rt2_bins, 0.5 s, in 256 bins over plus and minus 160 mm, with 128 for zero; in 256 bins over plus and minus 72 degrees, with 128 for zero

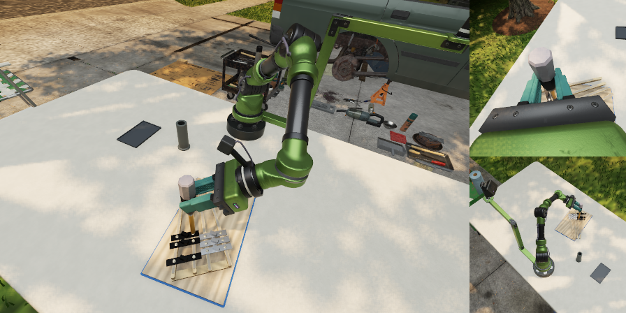R 527 99 188, 41 -76 -51, -88 -47 0, 29. Camera 721 275 562, -66 -29 -69, -47 88 8

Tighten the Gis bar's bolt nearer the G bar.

0 128 128 126 128 128 128 254
